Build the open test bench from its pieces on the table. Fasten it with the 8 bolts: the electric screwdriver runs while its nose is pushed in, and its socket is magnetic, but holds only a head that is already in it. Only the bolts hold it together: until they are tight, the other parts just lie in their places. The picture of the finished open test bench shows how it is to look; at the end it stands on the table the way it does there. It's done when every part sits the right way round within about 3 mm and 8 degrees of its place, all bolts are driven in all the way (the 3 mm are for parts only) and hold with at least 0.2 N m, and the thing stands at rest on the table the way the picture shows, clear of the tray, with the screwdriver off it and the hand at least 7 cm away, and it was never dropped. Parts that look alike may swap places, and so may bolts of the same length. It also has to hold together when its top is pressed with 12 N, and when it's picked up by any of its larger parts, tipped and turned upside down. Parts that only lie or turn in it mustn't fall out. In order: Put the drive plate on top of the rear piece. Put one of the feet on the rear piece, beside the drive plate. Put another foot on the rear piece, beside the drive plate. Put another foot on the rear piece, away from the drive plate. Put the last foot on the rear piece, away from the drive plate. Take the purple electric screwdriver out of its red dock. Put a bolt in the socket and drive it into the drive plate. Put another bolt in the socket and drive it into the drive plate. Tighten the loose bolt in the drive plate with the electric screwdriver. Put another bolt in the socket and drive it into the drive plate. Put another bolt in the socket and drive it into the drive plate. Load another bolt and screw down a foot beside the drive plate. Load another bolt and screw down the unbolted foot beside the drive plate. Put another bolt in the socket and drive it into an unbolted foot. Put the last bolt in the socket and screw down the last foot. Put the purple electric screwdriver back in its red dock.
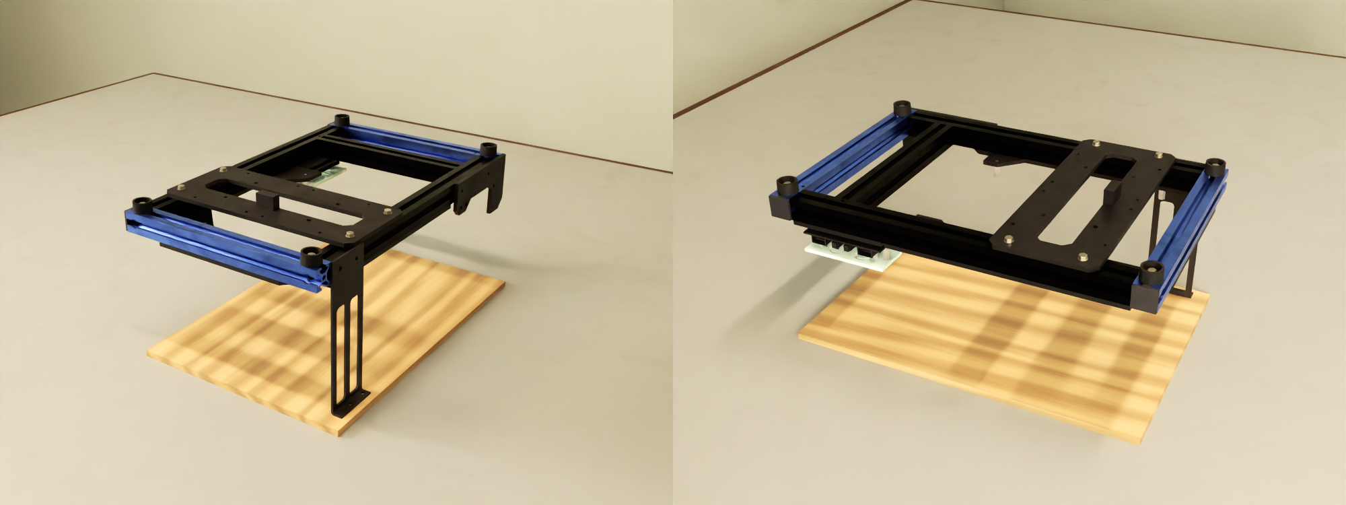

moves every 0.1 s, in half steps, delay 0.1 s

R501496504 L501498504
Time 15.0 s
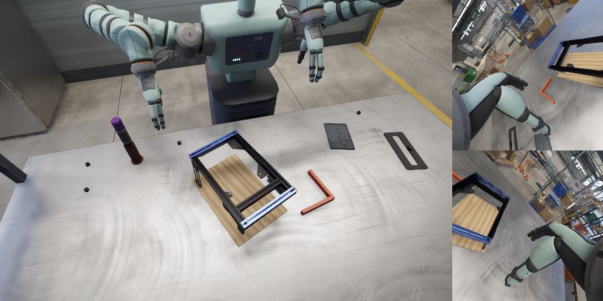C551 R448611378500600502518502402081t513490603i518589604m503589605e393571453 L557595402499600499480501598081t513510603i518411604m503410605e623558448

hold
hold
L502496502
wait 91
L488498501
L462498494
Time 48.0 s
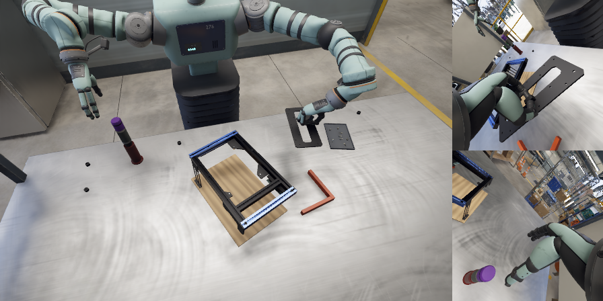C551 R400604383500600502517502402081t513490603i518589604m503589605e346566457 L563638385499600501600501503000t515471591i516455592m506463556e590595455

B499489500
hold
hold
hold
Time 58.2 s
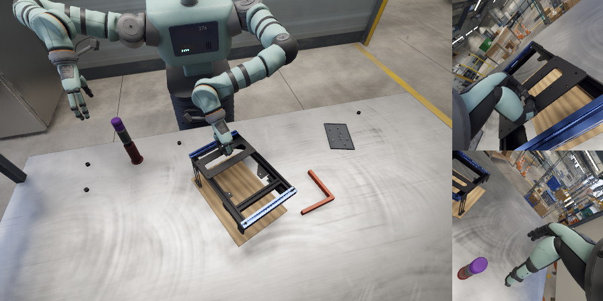C551 R395603383500600502517502402081t513490603i518589604m503589605e340566457 L494650369499600491437506577000t515470591i516456591m506463556e544591426

Lt500499499i500501499
Lt500501500i500499500
hold
Lt501502500i500498500
Lt501503500i500497500
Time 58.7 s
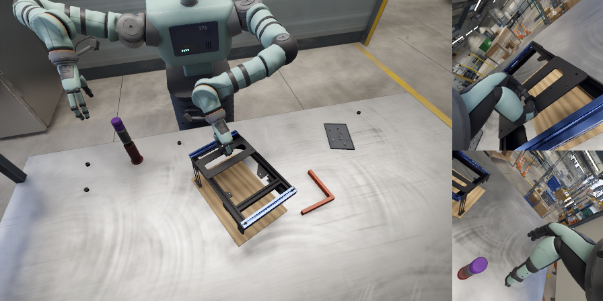C551 R395603383500600502517502402081t513490603i518589604m503589605e340566457 L494650369499600491437506577000t515471591i516455592m506463556e544591426

Lt500504500i499496500
Lt500502500i499495500m500500502
Lt499500500i499496500m500500504
Lm500500505
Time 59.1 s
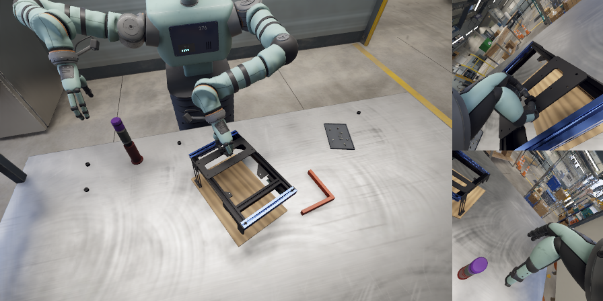C551 R395603383500600502517502402081t513490603i518589604m503589605e340566457 L494650369499600491437506577005t515474591i515450591m506463557e544591426

Li500498500m500500502
L501498504t500504500i500494500m500500502
Li499495500m500500502
hold
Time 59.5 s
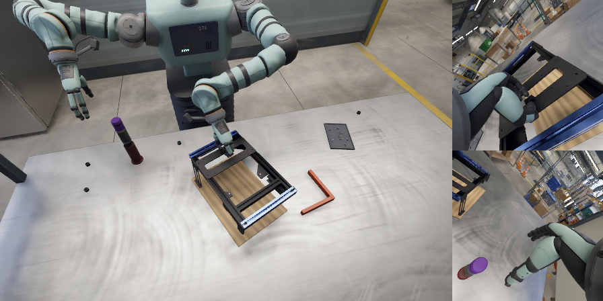C551 R395603383500600502517502402081t513490603i518589604m503589605e340566457 L494650369499600491437506577007t514474591i515447592m506463560e544591426

hold
L502492502
L503486503
L501478504
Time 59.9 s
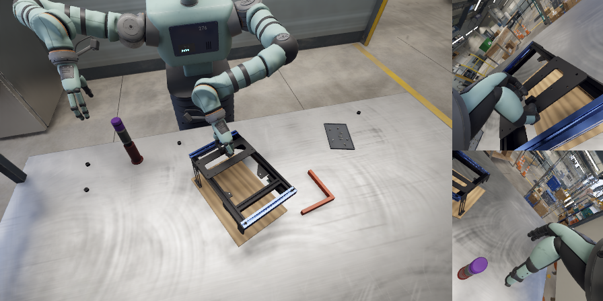C551 R395604383500600502517502402081t513490603i518589604m503589605e340566457 L494649369499600491437506577012t515478591i514443592m506464562e544591426

L500470502
L502468502
L503468503
L501478504
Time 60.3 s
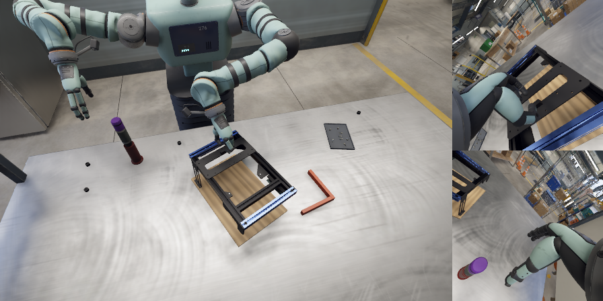C551 R395603383500600502517502402081t513490603i518589604m503589605e340566457 L494644369498600491437506577012t515478591i514443592m506463562e545587427

hold
L500496502
hold
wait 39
B499499500
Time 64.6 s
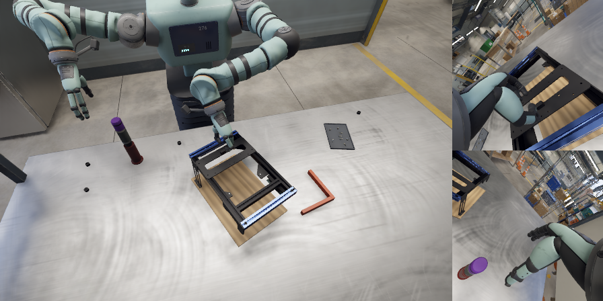C551 R395603383500600502517502402081t513490603i518589604m503589605e340566457 L494642369499600491437506577012t515478591i514443592m506463562e545586427

B495491500
B489478500
B483466500
B478457500
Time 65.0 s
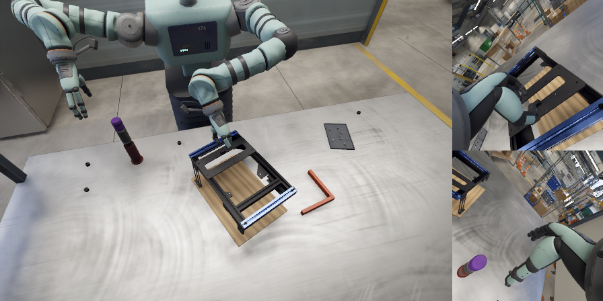C551 R394603383499600502517502402081t513490603i518589604m503589605e335566459 L492643370498600491437506577012t515478591i514443592m506463562e540586428

B476454500
B477457500
B481465500
B488477500
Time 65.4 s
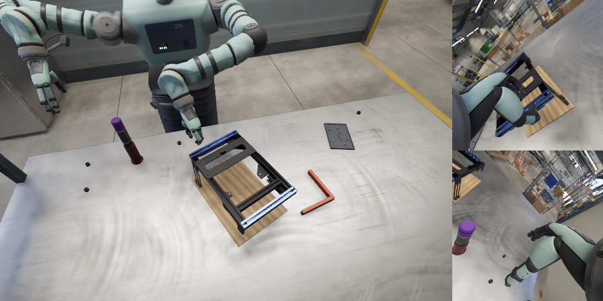C551 R368604391500600502517501402081t513490603i518589604m503589605e315566465 L467642377499600490437507577012t515478591i514443592m506463562e519586434

B496490500
hold
hold
hold
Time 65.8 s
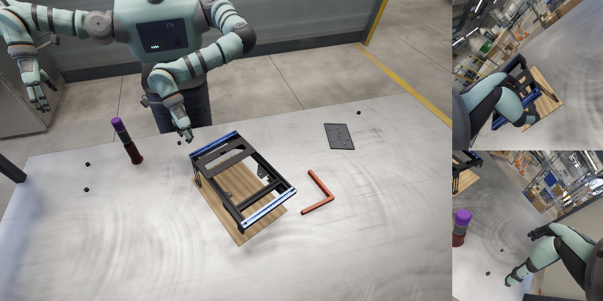C551 R363604392500600502518502402081t513490603i518589604m503589605e308568465 L462642378498600491437506577012t515478591i514443592m506463562e513586436

hold
hold
hold
hold
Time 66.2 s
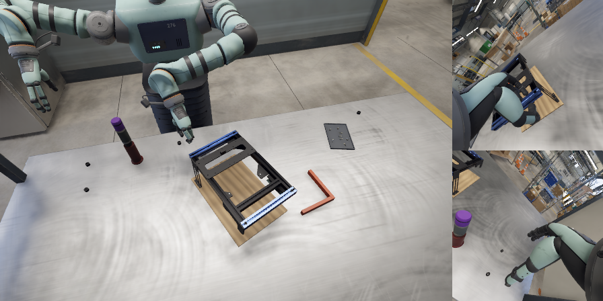C551 R363603392500600502517502402081t513490603i518589604m503589605e308566466 L462642378499600491437506577012t515478591i514443592m506463562e513586436

hold
hold
hold
Rm500499500
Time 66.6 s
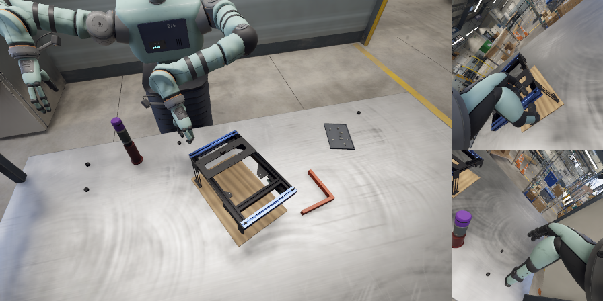C551 R363603392500600502517502402081t513490603i518589604m503589605e308566466 L462642378498600491437506577012t515478591i514443592m506463562e513586436

Ri498500500m500487500
Ri497500500m500460488
Ri496500500m501454471
Ri497500500m502466461
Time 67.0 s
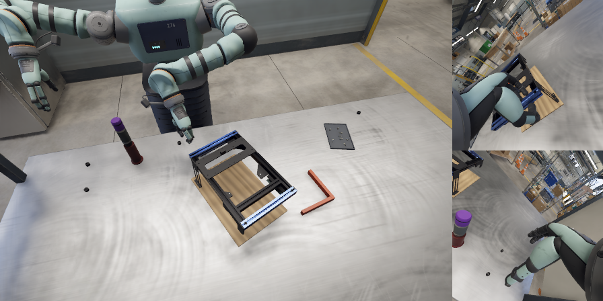C551 R363604392500600502517502402078t513490603i516589604m503571604e308566466 L462642378499600491437506577012t515478591i514443592m506463562e513586436

Rm502485470
hold
Rm500499495
Rm500500498
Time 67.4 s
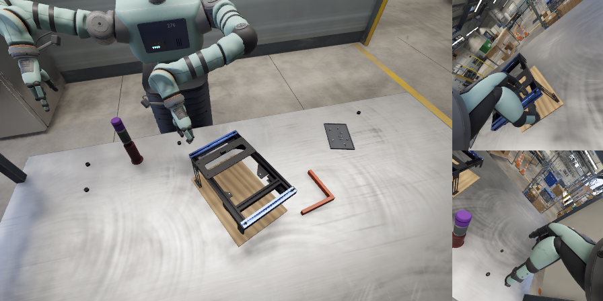C551 R363603392500600502517502402061t513489603i513589604m505537564e308566466 L462642378499600491437506577012t515478591i514443592m506463562e513586436

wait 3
Rt500501500i500499500
R500506500t500506501i499494501
R498520492t500509499i499489497
R496542482t500512494i500485489
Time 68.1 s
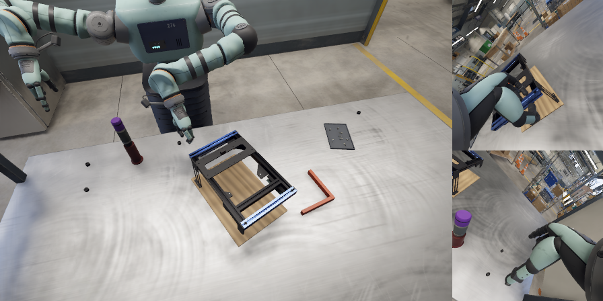C551 R363604392500600502517502402059t513490603i513588604m505537563e308566466 L462642378499600491437506577012t515478591i514443592m506463562e513586436

R496564472t500513488i500487487
R495578466t500511488i501491490
R494584462t500511492i501490496
R496586462t501510496i501492499
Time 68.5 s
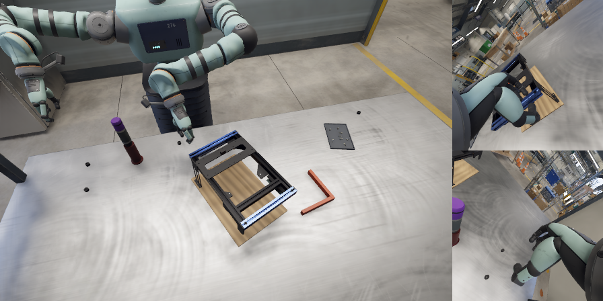C551 R362618385500600502518502402032t513508594i513568592m505537562e307574460 L462642378499600491437506577012t515478591i514443592m506463562e513586436

R496586462t501508499
R496586462t500503500
R496586462t500501500i500499500
R495586460
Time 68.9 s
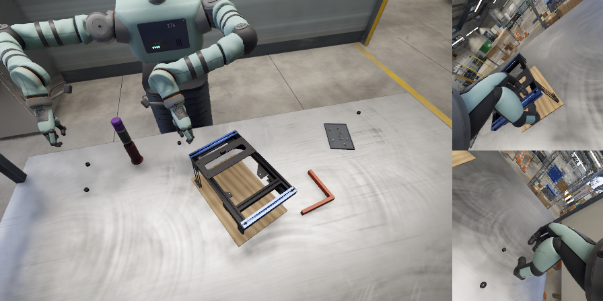C551 R360638376500600502518502402019t514517591i514560591m505537562e308588453 L462642378499600491437506577012t515478591i514443592m506463562e513586436

R495586460t500499500i500499500
R495588460t500504499i501494499m500500499
R495588460t501510497i502489496m500500497
R496582462t500499500i500501500m500499500
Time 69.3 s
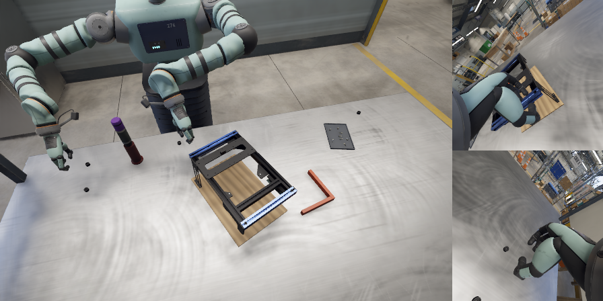C551 R359655368500600503518503402018t514517591i514559591m505537562e312604447 L462642378499600491437506577012t515478591i514443592m506463562e513586436

R494576464t500498501m500500501
R494560473
R496542480
R500520490
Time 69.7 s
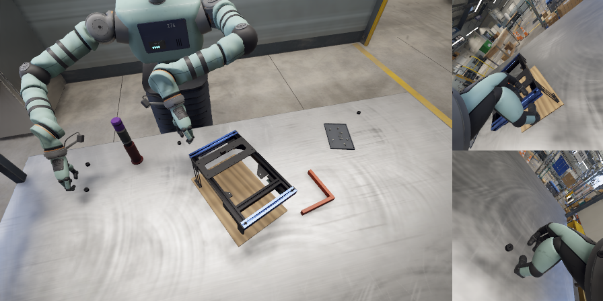C551 R358675359500600503518503402016t514519590i514559591m505537562e318616443 L462642378499600491437506577012t515478591i514443592m506463562e513586436

R502504498
hold
hold
hold
